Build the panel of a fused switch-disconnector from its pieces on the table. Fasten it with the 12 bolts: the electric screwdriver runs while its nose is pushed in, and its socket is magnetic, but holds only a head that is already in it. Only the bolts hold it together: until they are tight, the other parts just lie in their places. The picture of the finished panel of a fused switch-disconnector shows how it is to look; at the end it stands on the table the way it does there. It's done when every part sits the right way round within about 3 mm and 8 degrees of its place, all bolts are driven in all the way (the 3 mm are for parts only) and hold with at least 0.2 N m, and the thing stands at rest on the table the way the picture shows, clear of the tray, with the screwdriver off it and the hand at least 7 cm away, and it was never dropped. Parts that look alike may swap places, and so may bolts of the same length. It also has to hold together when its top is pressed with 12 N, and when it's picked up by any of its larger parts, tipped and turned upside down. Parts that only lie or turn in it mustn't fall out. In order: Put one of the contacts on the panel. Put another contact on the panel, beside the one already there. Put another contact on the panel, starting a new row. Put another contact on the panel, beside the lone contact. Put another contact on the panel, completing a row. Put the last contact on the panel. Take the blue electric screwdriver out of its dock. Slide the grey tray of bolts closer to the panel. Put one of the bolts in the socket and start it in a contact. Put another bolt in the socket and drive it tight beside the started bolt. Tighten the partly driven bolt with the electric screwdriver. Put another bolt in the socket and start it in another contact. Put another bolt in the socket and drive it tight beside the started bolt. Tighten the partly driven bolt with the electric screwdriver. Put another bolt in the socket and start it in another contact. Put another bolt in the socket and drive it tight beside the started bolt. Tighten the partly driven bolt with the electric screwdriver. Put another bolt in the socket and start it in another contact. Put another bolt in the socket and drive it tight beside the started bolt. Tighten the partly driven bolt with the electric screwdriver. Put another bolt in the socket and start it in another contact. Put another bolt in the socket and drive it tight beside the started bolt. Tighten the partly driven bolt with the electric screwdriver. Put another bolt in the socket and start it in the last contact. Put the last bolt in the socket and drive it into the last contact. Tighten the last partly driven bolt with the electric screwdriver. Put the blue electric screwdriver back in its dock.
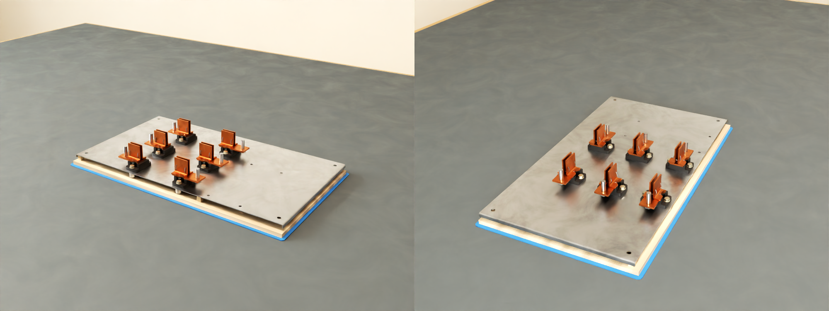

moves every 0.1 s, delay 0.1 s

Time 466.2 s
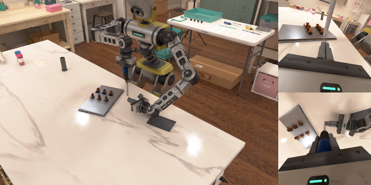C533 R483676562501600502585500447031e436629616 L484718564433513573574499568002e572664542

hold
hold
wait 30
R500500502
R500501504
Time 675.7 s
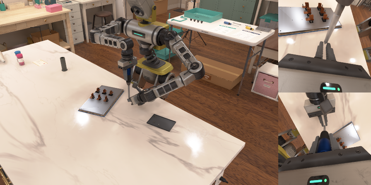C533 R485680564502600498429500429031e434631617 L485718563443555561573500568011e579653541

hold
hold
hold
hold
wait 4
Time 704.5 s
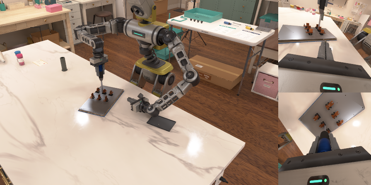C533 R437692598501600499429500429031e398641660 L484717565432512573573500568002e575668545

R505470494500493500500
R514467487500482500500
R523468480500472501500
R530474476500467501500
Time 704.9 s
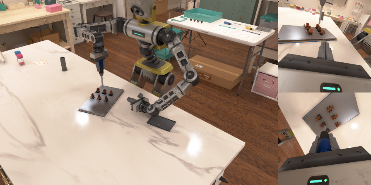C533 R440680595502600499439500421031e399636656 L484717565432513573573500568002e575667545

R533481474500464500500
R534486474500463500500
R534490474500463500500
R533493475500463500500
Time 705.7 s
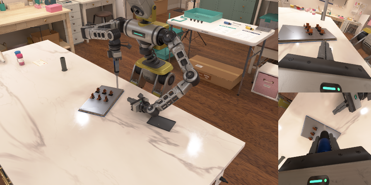C533 R468670574501600501540500409031e420629626 L484717565432513573573500568002e575667545

R530509476500465499500
R524512481500471500500
R517513487499480500500
R508512494499490499500
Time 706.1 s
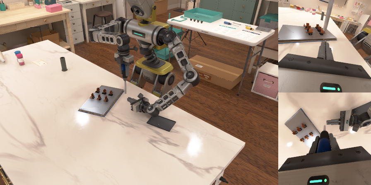C533 R481674564501600502579501439031e434630617 L484717565432512573573500568002e575667545

R502509498
R499504500500499500500
R500500500
hold
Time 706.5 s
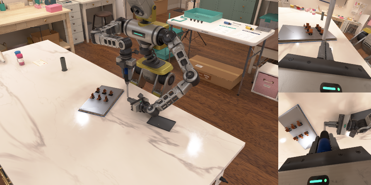C533 R483678562501600502585500447031e435632616 L484717565432512573573500568002e575667545

R500499500
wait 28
R500500502
R501501504
R501502505
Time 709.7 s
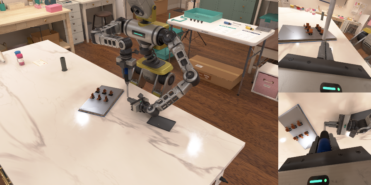C533 R483678563501600502585500447031e435632616 L484717565432512573573500568002e575667545

R502501505
R501501504
R501501502
R501501500
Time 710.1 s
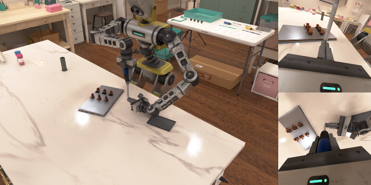C533 R483679565501600501585500447031e434633616 L484717565432512573573500568002e575667545

R501501500
R500501500
R501501499
R502501498
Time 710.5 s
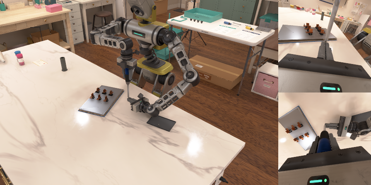C533 R484679565501600502585500447031e434633616 L484717565432513573573500568002e575667545

R502501498
R501500499 L500500500498500499500
L500500500496500497500
R501499500500512500500 L501500500494500495500
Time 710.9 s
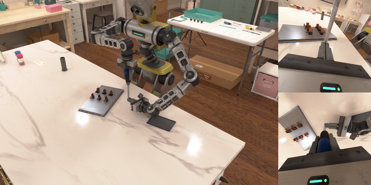C533 R484680564501600502585501447031e435633616 L484718565433514573573500568002e575667545

R500499501500534500500 L501500500493500494500
R500499501499549500500 L501500500495500495500
R499499500499553499500 L500500500498500497500
R500499500500554499500
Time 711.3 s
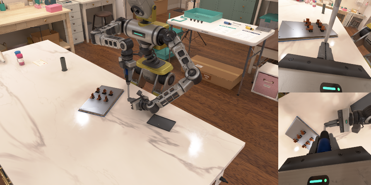C533 R484680564501600501556500417031e435633616 L484718564434525571573500568002e577663544

R500500500500554500500
R500500500500554500500
R500500500500554500500
R500500500500554500500
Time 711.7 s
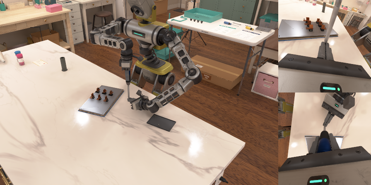C533 R484680564502600500479500402031e434633617 L484718564434526571573499568002e577663544

R500500500500554500500
R500501500500539500500
R500501500500514500500
R500501501500495500500
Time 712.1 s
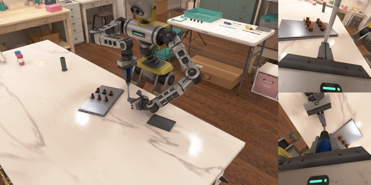C533 R484680564501600498420500440031e434632617 L484718564434526571573499568002e577663544

R500501501500489500500
R500501501500490500500
R500501500500492500500
R500501500500495500500
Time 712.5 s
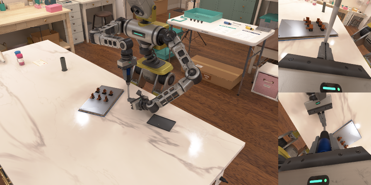C533 R484680564501600498426500432031e433632617 L484718564434527571573499568002e577663544

hold
hold
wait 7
R500500500500499500500
R500497500500496500500
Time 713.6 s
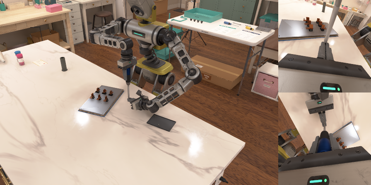C533 R484680564501600498429500429031e433632617 L484718564434527571573499568002e577663544

R500495500500490500500
R500496499500480500500
R499497499500472500500
R499498499500467500500e501503499
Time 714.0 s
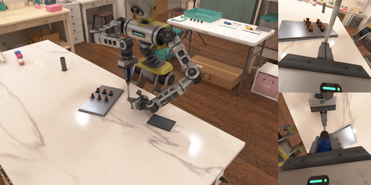C533 R484679564502600499442500419031e434632617 L484717564434526571573500568002e577663544

R499498499500465500500
R500498499500464500500
R500498499500463501500
R499497499500463500500
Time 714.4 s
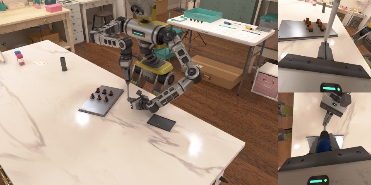C533 R484678564502600500489500401031e434632616 L484718564434526571573499568002e577663544

R499498499500464500500 L500500500
R499498499500464500500
R499498499500463500500
R499498498500464500500
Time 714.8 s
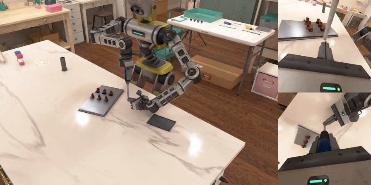C533 R483678563501600501542500409031e435632616 L484718564434526571573499568002e577663544

R499498498500467500500
R500498499500472500500
R500499500500480500500
R499499500500490500500
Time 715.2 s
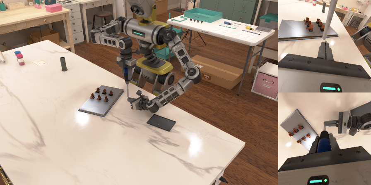C533 R483677562501600501580500439031e435631616 L484718564434526571573499568002e577663544

hold
hold
hold
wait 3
L500500500501500501500
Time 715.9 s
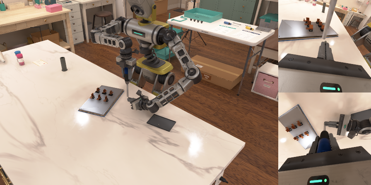C533 R483677562501600502585500447031e435631616 L484718564434526571573499568002e577663544

L500500500507500507500
L500499501512500512500
L500499501509500509500
hold
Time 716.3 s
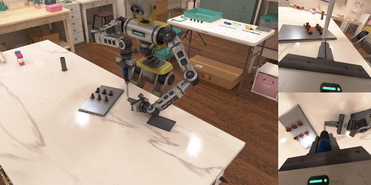C533 R483677562501600502585500447031e435631616 L484718565432511573573500568002e575667546

L500500500501500500500
hold
hold
hold
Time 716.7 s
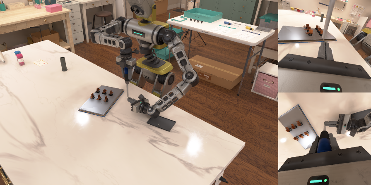C533 R483677562501600502585500447031e435631616 L484717565432509573573500568002e574669546

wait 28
R501500501
R502502503
R502503505
R502502504
R502502503
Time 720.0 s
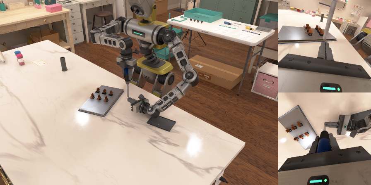C533 R483678563501600501585500447031e435631616 L484717565432509573573500568002e574668546

hold
R501501502
R500502501
R500502500
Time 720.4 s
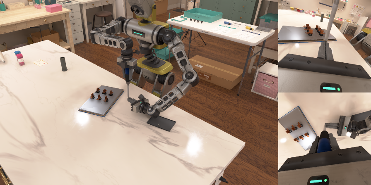C533 R484679564501600501585500447031e434632616 L484717565432509573573500568002e574668546

R501501499
R502500499
R502501499 L500499500
R501500499 L500499500499500499500
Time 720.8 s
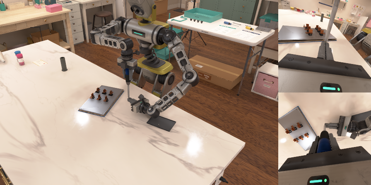C533 R484680564501600502585500447031e435632616 L484718565432509573573500568002e574668546

L501500500496500497500
R500500500500510500500 L501500500494500495500
R500500500500531500500 L501500499493500494500
R499499500500547500500 L501500498495500495500
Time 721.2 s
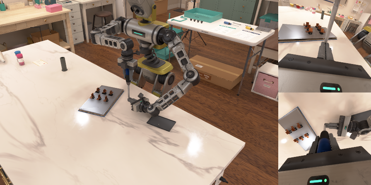C533 R484680564501600502582500442031e435632616 L484718565433516572573500568002e576666545

R499500500500553500500
R500500501500554500500
R501500501500554500500 L501500500500500500500
R501500500500554500500 L500499500
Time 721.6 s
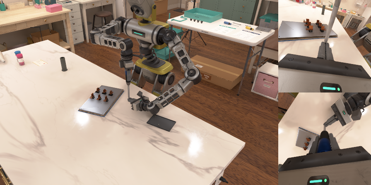C533 R484680564502600500521500402031e434632616 L485718564434522572573500568002e577664545

R501500500500554500500
R501500500500554500500
R501501500500554500500e500504500
R500500500500542500500
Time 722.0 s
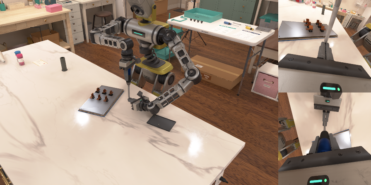C533 R485680564501600499444500417031e434632617 L485718564434522572573500568002e577664545

R500500500500516500500
R500500500499496500500
R500500500499489499500
R500500499500490499500
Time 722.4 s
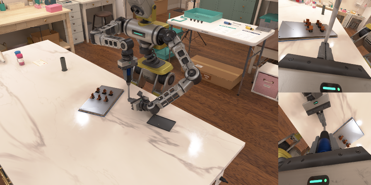C533 R485680564501600498421500438031e434633616 L485718564434523571573500568001e577664545

R500500499500492500500
R500500500500495500500
R500500500
hold
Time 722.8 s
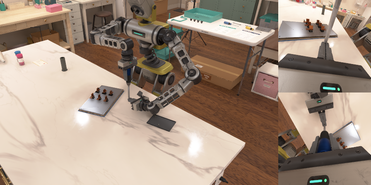C533 R485680564501600499429500430031e434633616 L485718564434523571573500568001e577664545

hold
hold
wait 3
L500500500500500500514
L500500500500500500510
